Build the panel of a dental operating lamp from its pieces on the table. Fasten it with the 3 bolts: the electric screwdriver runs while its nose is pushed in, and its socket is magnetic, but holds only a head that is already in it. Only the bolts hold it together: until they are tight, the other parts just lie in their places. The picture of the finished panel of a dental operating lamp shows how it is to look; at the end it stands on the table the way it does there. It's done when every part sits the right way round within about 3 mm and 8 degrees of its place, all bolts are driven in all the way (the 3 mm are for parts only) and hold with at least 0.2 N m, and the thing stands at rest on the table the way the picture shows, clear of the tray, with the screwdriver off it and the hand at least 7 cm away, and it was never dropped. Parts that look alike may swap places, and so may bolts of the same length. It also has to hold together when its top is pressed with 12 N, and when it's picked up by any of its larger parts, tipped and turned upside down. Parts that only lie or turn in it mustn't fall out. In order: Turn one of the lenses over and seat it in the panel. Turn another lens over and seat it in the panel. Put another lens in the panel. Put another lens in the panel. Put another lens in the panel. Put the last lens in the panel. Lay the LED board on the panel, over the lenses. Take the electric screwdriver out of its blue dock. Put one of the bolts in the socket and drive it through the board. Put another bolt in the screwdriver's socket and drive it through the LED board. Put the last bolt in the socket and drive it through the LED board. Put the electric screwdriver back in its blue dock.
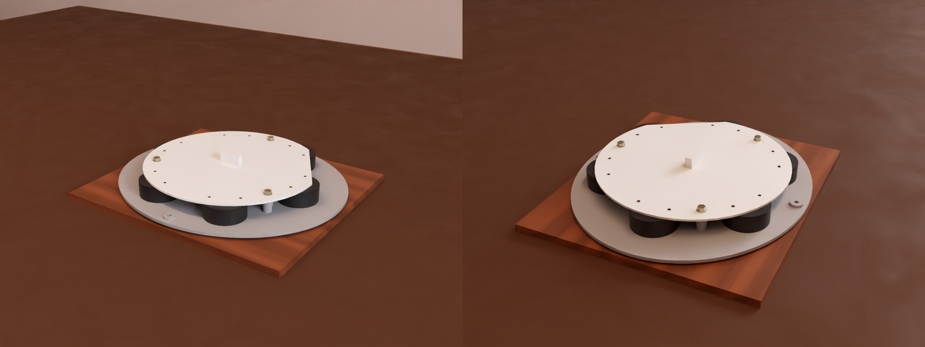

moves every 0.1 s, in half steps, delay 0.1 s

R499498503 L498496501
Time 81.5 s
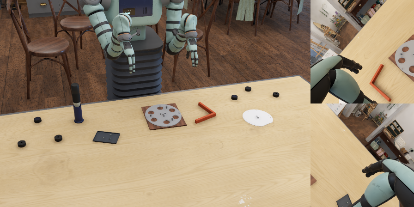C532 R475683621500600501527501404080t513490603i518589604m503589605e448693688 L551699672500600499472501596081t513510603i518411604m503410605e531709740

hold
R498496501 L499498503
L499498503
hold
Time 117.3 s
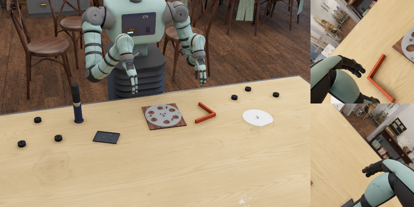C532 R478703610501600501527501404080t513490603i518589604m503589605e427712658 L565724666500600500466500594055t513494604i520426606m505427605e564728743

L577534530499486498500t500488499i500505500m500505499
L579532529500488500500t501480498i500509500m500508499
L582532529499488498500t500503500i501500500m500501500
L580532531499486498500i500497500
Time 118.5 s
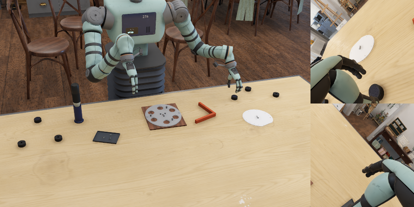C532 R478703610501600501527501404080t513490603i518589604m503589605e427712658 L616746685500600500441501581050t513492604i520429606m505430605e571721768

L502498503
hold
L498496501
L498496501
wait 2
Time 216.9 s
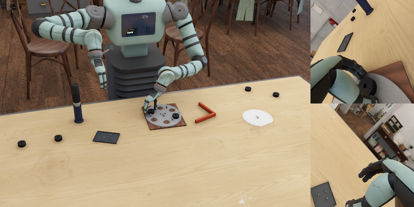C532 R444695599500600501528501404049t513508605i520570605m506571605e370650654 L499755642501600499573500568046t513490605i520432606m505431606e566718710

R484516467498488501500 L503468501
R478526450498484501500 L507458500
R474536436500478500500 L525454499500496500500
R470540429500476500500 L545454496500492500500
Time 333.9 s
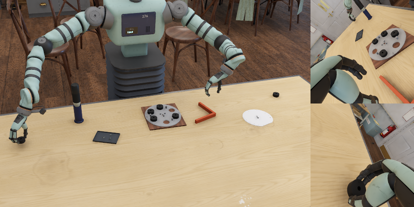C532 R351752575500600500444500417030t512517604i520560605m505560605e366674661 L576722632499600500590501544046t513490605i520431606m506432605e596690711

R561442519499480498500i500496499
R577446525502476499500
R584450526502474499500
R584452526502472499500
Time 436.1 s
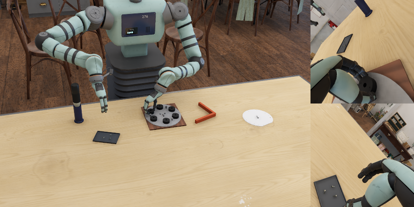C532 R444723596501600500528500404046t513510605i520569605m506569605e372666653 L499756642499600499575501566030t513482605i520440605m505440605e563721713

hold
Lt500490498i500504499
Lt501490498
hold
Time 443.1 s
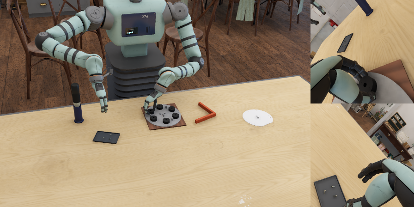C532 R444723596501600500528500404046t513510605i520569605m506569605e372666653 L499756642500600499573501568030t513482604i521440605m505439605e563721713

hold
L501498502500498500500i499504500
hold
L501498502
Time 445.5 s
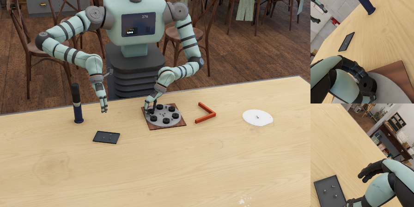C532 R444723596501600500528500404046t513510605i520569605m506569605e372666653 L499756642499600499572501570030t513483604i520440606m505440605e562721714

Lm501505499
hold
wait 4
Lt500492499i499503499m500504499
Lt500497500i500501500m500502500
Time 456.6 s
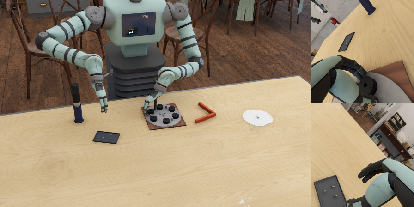C532 R444723596501600500528500404046t513510605i520569605m506569605e372666653 L499756642499600499572501570046t512490605i520431606m505432606e562721714

L499458503
L501456502
L501468502
L501480502
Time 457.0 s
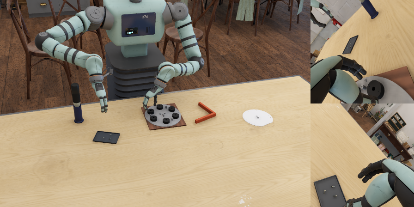C532 R444723596501600500528500404046t513510605i520569605m506569605e372666653 L499749642499600499572501570046t512490605i520431606m505432606e563720712

L501488502
hold
hold
L501498502
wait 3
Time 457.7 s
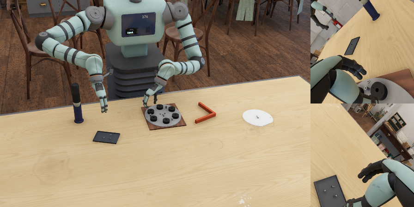C532 R444723596501600500528500404046t513510605i520569605m506569605e372666653 L499746642499600499572501570046t512490605i520431606m505432606e563720711

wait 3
Lm500500499
Lt500504500i500495501m500497500
Lt500511500i499487500m499490500
Lt500517499i498483499m499483500
Lt500517498m498482499
Li499491498
Li499496499
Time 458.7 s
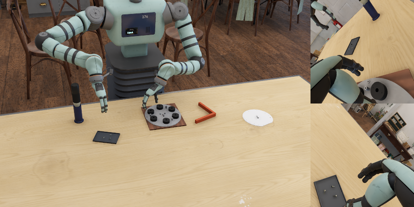C532 R444723596501600500528500404046t513510605i520569605m506569605e372666653 L499746642499600499572501570077t512505605i519415605m504416606e563720711

hold
hold
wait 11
R502494503 L504496500500498500500
R502488503498496501500 L513496494500494500500
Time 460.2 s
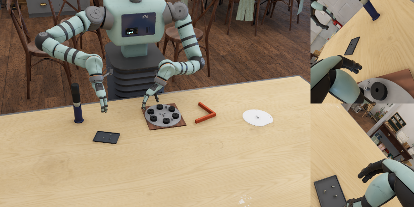C532 R444723596501600500528500404046t513510605i520569605m506569605e372666653 L499746642499600499572501570081t512510603i518411604m503411605e563720711

R503476505498490501500 L526496489500488500500
R508462509500482500500 L543494478498478501500
R511450510500474500500 L555494471498472501500
R511440510501470502500 L562492467500468500500
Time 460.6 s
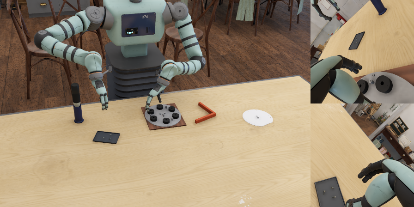C532 R445718597501600500535499406046t513510605i520569605m506569605e371664654 L505746638499600499564501577081t512510603i518411604m503411605e565719712

R512436512501468502500 L565490465500464500500
R512436512500468500500 L568490462499464498500
R516438514502468499500 L568490462499464498500
R519444516502466499500 L566490462499464498500
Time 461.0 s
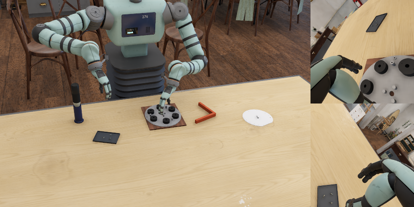C532 R447705598500600500557500418046t513510605i520569605m506569605e369656655 L519745630499600499542501591081t512510603i518411604m503411605e567718712

R523456521500466500500 L566492462499464498500
R527474528500468500500 L567494463499464498500
R529496532500468500500 L568494470499464498500t500491501i500504501m500505500
R528516530500468500500 L573492478499464498500t500486501i500510501m500511500
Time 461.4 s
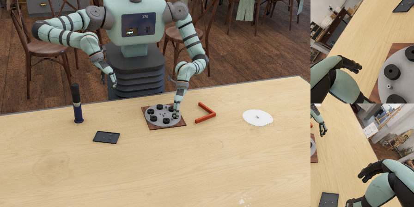C532 R452696603500600500576500435046t513510605i520569605m506569605e370653654 L534743622500600499516501599081t512510603i518411604m503411605e568717710

R526534526500468500500 L576494486499464498500t500485501i500512501m500513500
R523548521500466500500 L578496494500464500500t500487500i500512500m500513500
R517554516502468499500 L579496498500466500500t500488500i500511500m500512500
R513552513500472500500 L580498500499466498500t500487500i500511500m500512500
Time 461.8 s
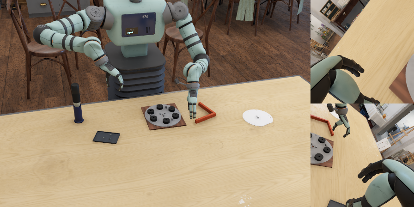C532 R458704608500600500590500456046t513510605i520569605m506569605e371659653 L551743618500600499488501599059t512495605i517423605m503424605e570716710

R511544514500476500500 L580498500499464498500t500486500i500511500m500512500
R509528511500482500500 L580496500499464498500t500488500i500511500m500512500
R504514507500490500500 L580496500499464498500t500490500i500512500m500512500
R502504503500496500500 L577498499499464498500t500491500i500513500m500512500
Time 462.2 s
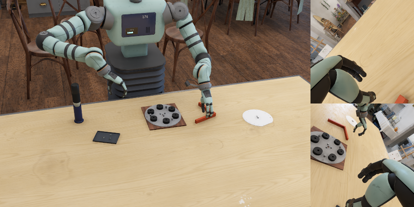C532 R460714610500600500597500474046t513510605i520569605m506569605e374665652 L569743618500600499462501592030t512480605i517437606m503438605e572715711

L575500500500464500500t501499499i500502499m500501500
R499496503 L577498499500464500500t501492498i500506498m500502499
L578498501499464498500t502485495i500510497m500504498
L575498508501464497500t502480493i500514496m500508498
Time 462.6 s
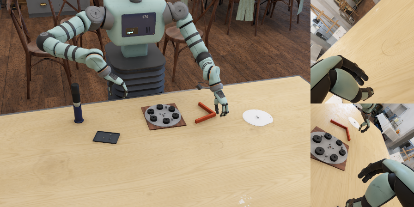C532 R461715611500600500597500476046t513510605i520569605m506569605e374666651 L586743617500600499438501578015t513473604i517446605m503446605e574713709

L572498514501464497500
L570500522499464498500
L569504532499464498500m500502500
L570504537500466500500t501492497i499507497
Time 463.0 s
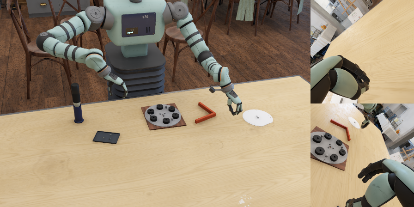C532 R460715611500600500597500476046t513510605i520569605m506569605e374666651 L603743620501600499419501558000t513460600i518454603m503453603e575711707

L571504536500466500500m500502499
L569504535501464497500t501494498i499507498m500501500e515486498
L567504536501464497500t500511504i500497502m500497502
L569504535500464500500
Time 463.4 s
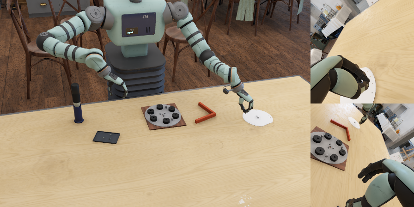C532 R461715611500600500597500476046t513510605i520569605m506569605e374666652 L619745628501600499406501534000t513460601i518454603m503454603e578710708

L565504533500464500500
L561502530501468497500
L555502527501474497500
L539502521500482500500
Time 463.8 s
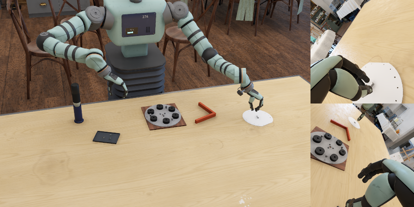C532 R461715611500600500597500476046t513510605i520569605m506569605e374666652 L633747635501600500400501508006t513470604i518451605m503451605e580706706

L520500513500488500500
L507496507
hold
hold
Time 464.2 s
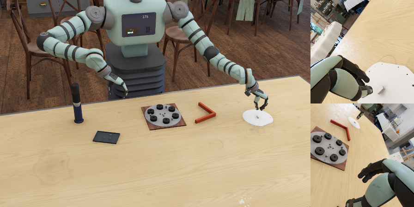C532 R461715611500600500597500476046t513510605i520569605m506569605e374666652 L639747638501600500400501498007t513470604i518451605m503451605e582704705

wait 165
L499498503
L499504503
L499510503
L498520501
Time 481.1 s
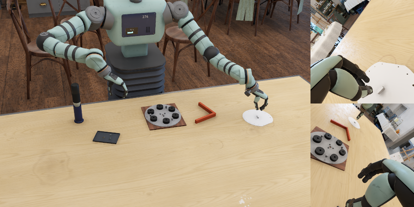C532 R461715611500600500597500476046t513510605i520569605m506569605e374666652 L639748638501600500400501498007t513470604i518451605m503451605e582704705

L497530499
L497530499
L497526502499500498500
L497520502
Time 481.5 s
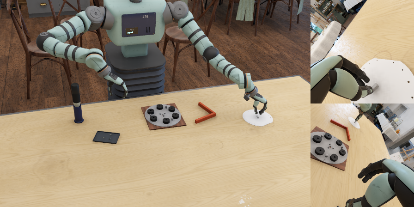C532 R461715611500600500597500476046t513510605i520569605m506569605e374666651 L639755637501600500400501498007t513470604i518451605m503451605e581704704

L499516503
L499510503
L498504501
hold
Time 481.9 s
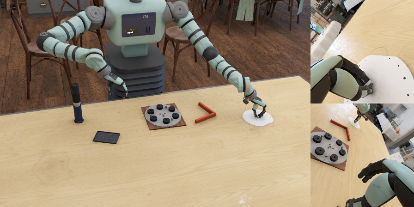C532 R461715611500600500597500476046t513510605i520569605m506569605e374666652 L639759637502600500400502498007t513470604i518451605m503451605e580704703

hold
hold
Lt500496500i500505500m500505500
hold
Li500505500m500505500
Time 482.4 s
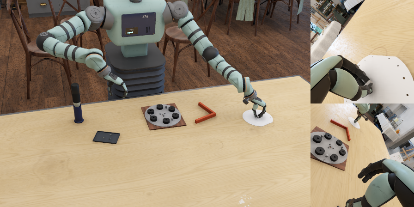C532 R460715611500600500597500476046t513510605i520569605m506569605e374666651 L639759637502600500400502498004t512469604i518452606m503452606e580704703

L499502503t501498499i500502499m500501499
Lt501497499i500502499
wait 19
L498500501
L498498501
L498494501
L498486501
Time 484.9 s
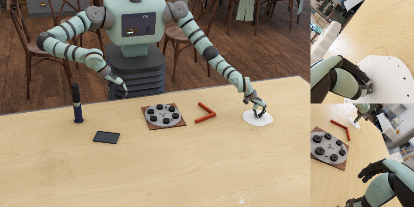C532 R460715611500600500597500476046t513510605i520569605m506569605e374666651 L639759637502600500400502498003t512469604i518453606m503453605e580703703

L497478499500502500500t500496499
L494472499500506500500
L490466492500510500500
L485462483500516500500
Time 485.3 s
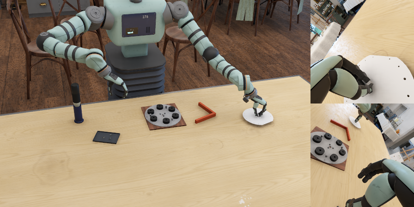C532 R461715611500600500597500476046t513510605i520569605m506569605e374666652 L638755637502600500400502500003t512469604i518453606m503453605e581704704

L481458477500520500500e507492500
L477456470500526500500
L472452463500532500500
L469450458498534501500
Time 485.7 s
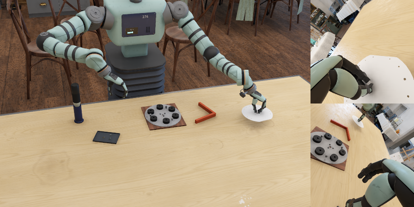C532 R461715611500600500597500476046t513510605i520569605m506569605e374666652 L635747631502600500401502516003t512469604i518453606m503453605e582703704

L467450454498536501500
L468450452500536500500
L467452454500536500500
L463454459498538501500
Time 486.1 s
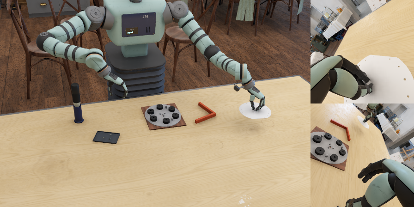C532 R461715611500600500597500476046t513510605i520569605m506569605e374666652 L628736621502600499409502542003t512469604i518453606m503453605e582700701

L461458468498538501500
L455464473500536500500
L450470479500536500500
L442478486499536503500
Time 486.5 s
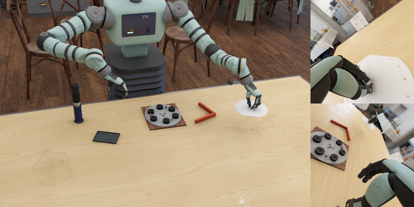C532 R461715611500600500597500476046t513510605i520569605m506569605e374666652 L619728612502600499425502566003t512469604i518453606m503453605e582698699

L436486492499536503500
L431492498500538500500
L427494500500538500500
L428498502499536503500
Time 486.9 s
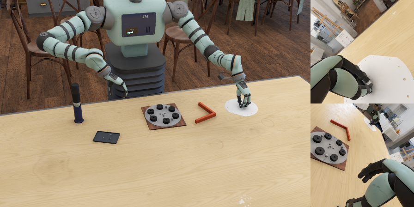C532 R460715611500600500597500476046t513510605i520569605m506569605e374666652 L605725609502600498446502584003t512469604i518453606m503453605e581701700

L429498504499536503500
L428498505501536502500e497508507
L428500505501536502500
L428500505501538502500
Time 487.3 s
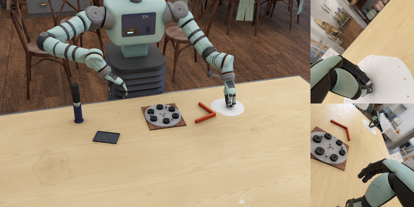C532 R460715611500600500597500476046t513510605i520569605m506569605e374666651 L587725609501600498475502597003t512469604i518453606m503453605e579704703

L426498506501538502500
L424498507499536503500
L426500506499536503500
L427500503501536502500i499503499
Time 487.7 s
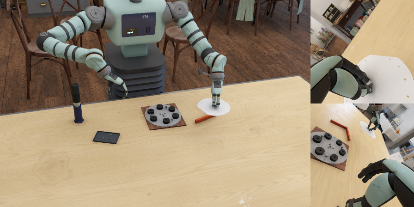C532 R460715611500600500597500476046t513510605i520569605m506569605e374666651 L573725610500600498500502600003t512469604i518453606m503453605e578706703

L426498501501536502500
L426496501501538502500
L426494501499538503500
L427496503498536501500i500502499
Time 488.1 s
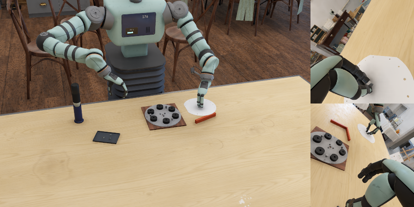C532 R460715611500600500597500476046t513510605i520569605m506569605e374666651 L556725609500600499529501596003t512469604i517453606m503453605e575706700

L431500507500536500500
L436502514501536502500
L440506521501536502500
L446512526501538502500e479510496
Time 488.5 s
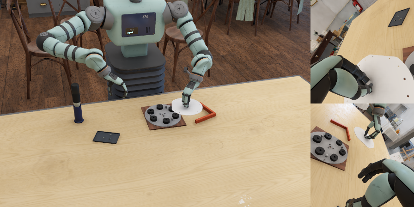C532 R460715611500600500597500476046t513510605i520569605m506569605e374666651 L540726610499600499554502584003t512469604i518453605m503453605e571706696

L451518535501538502500
L455522544500536500500
L459524551498536501500
L464528555501536502500
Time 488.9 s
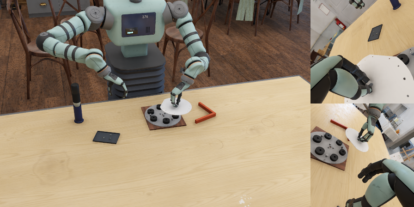C532 R460715611500600500597500476046t513510605i520569605m506569605e374666652 L529730618499600499576501565003t512469604i518453605m503453605e567709698

L468528555501536502500
L470530551501534502500
L473532545502530499500
L476532538500526500500
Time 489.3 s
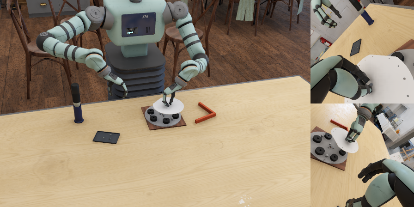C532 R460715611500600500597500476046t513510605i520569605m506569605e374666651 L521737629498600499591502542003t512469604i518453605m503453605e567713703

L481532530501522502500e483516511
L486528523501516502500
L489522516500510500500
L495518510
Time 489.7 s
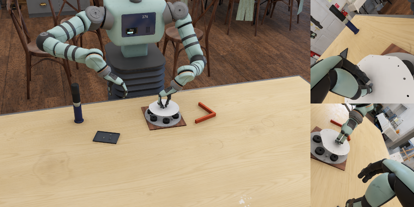C532 R460715611500600500597500476046t513510605i520569605m506569605e374666651 L516745635498600500596502526003t512469604i518453605m503453605e564716706

L499514506
L499508503
L499502503
hold
